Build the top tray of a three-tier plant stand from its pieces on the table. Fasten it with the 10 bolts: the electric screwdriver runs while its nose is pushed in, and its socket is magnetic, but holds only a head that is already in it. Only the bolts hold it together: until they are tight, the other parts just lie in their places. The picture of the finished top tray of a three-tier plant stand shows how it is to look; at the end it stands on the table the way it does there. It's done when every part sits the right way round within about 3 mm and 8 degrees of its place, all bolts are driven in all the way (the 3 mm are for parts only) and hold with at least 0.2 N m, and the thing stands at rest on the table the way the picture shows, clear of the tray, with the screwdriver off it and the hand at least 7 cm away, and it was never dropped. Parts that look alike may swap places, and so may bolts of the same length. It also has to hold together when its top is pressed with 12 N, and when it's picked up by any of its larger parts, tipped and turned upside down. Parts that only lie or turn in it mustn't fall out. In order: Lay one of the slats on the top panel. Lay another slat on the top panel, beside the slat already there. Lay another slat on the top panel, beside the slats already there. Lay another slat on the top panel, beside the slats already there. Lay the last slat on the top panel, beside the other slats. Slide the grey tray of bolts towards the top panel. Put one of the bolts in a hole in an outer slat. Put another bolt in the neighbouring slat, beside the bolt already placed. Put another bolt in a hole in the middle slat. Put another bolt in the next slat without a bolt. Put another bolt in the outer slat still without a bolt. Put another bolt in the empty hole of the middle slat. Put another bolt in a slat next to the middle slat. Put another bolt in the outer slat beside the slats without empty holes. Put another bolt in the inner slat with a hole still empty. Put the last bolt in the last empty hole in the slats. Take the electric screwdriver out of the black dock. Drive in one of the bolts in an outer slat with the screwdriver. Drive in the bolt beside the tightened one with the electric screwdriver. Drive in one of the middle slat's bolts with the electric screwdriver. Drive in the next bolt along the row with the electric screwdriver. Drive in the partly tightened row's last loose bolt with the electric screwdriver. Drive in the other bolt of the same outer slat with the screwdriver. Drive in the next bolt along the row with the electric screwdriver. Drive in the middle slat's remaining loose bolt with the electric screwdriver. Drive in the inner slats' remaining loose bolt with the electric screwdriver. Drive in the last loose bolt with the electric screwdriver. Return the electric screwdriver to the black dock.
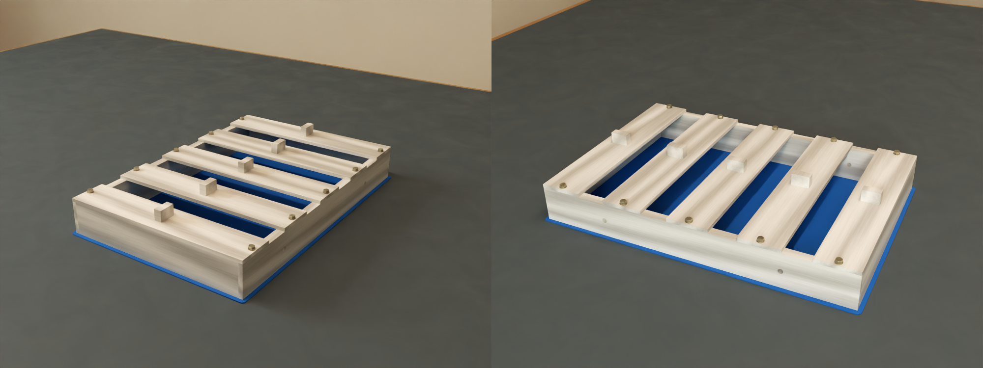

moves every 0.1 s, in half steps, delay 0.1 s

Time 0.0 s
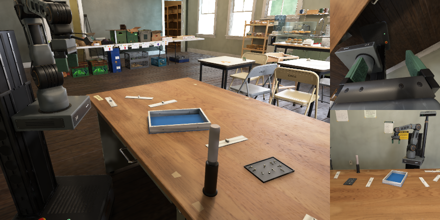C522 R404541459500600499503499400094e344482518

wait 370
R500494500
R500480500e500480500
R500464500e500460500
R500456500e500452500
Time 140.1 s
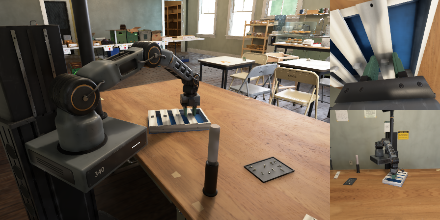C522 R531617513500600500599500511036e481527457

R504456477
R512456447498494499500
R522462421497492498490
R530474407497492498500
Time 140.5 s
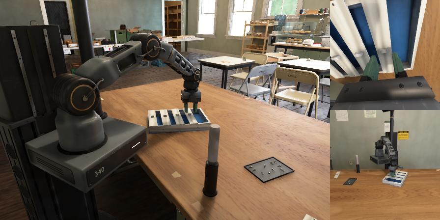C522 R533608505501600499599499514036e481516451

R535484398496492500500
R535490393496490500500
R534490395497490498500
R530490398497490498500
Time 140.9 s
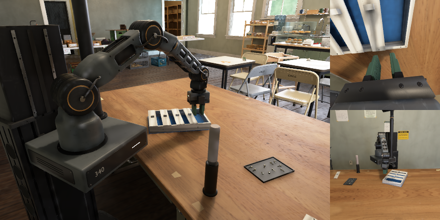C522 R540605483502600497598499521026e484507440

R530488398496490500500
R530486398496490500500
R530486398495490497500
R529490399495490497500
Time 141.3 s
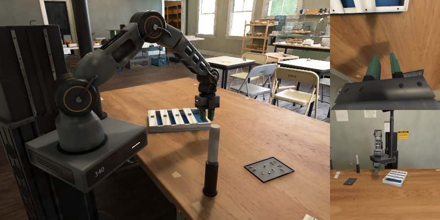C522 R546602463503600495596499527026e486502432

R531492400497490498500
R532494399497488498500
R530494398495488497500
R527498400494488499500
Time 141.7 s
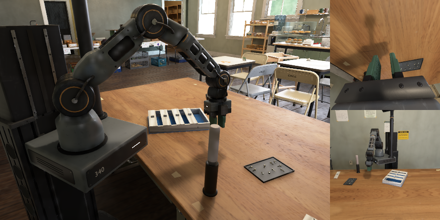C522 R553601441505600492594498535026e488499421

R527500400494488499500
R530502398497490498500
R529504397497490498500
R527508400495488497500
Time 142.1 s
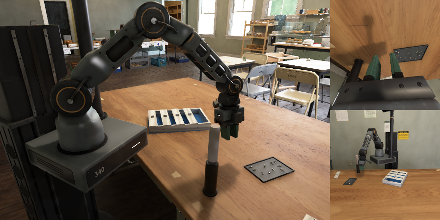C522 R559600419507599490590498543026e490499411

R526510402495488497500
R528510401495490497500
R532510399497490498500
R533512397497490498500
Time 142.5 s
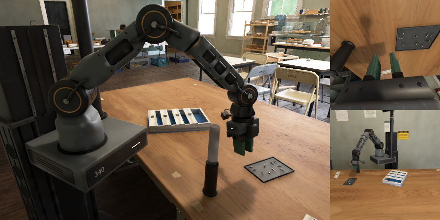C522 R565602397510599487586498551026e493501402

R531512396495490497500
R531514400495490497500
R531516400497490498500
R532516399497490498500
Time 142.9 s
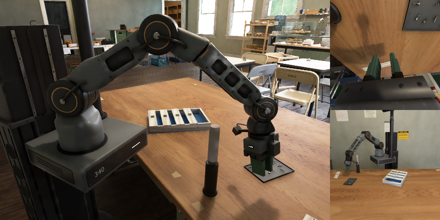C522 R573606372512598485581499558026e498510389

R529514399497490498500
R526516402497490498500
R524524405497492498500
R523536407497492498500
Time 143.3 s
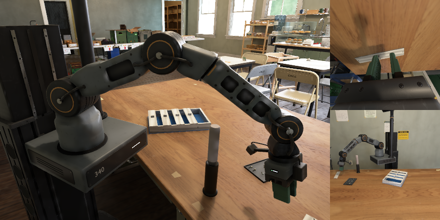C522 R579609350514598484576499564026e501522378

R521542427497494498500
R516546452497496498500
R510540474
R506530490
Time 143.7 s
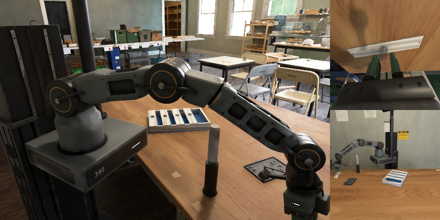C522 R582617337516597482574500567026e503534373

R504518498
hold
hold
hold
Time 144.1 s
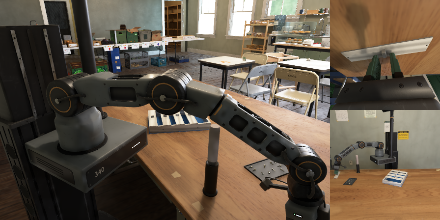C522 R583622335516597482574500567026e503539372

hold
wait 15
R500504500
R500510500
R501512503
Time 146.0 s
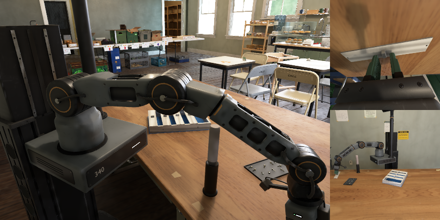C522 R583622335516597482574500567026e503539372

R501512503
R500510500
hold
R500502500
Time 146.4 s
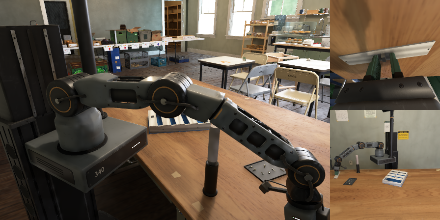C522 R583625335516597482574500567026e504541372

R500502500501500498474
hold
R500500500500500500500
hold
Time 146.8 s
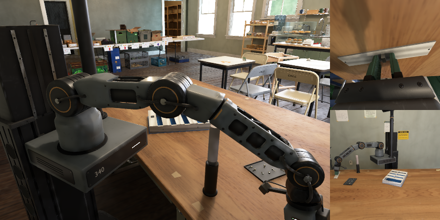C522 R583625335517597482574500567015e503541372

R500500500
hold
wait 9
R500498500
R499480502
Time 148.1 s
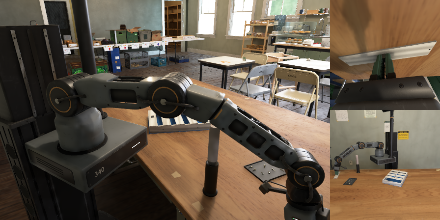C522 R583625336517597482574500567007e504541372

R498460508500498500500
R493448537500494500500
R486450570500490500500
R481460595500488500500
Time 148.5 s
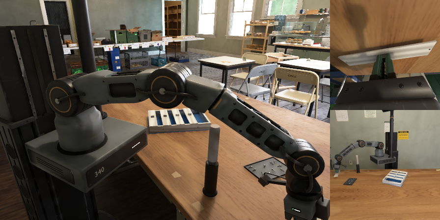C522 R583618339517597483573500569007e503532374

R479472603501486503500
R479478606501486503500
R482480605500486500500
R484482606500484500500
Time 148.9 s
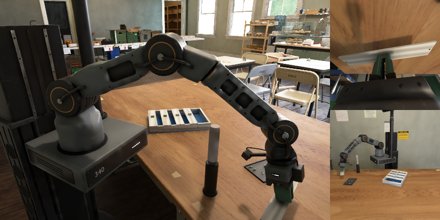C522 R578611360518597484565500576007e500516384

R484484606502484501500
R481484607502484501500
R478482607500484500500
R477482606500484500500
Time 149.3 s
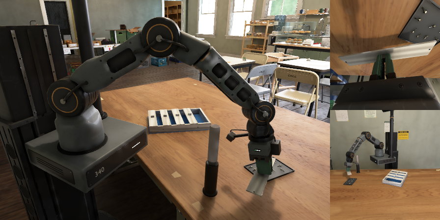C522 R574607386520597487554500584007e496506398

R477486609502482501500
R480488608502482501500
R484488606500482500500
R485488604500482500500
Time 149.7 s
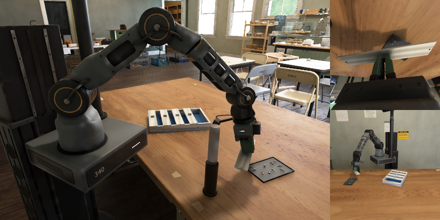C522 R570604407522597489545500590007e494502406

R485490604502482501500
R483494603502482501500
R483494603500482500500
R479496606500484500500
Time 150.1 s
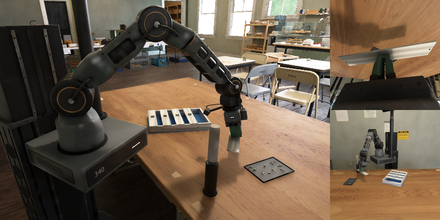C522 R566602430523597492532500595007e491501416

R477498609500484500500
R479500610500482500500
R481500611502482501500
R480504608502484501500
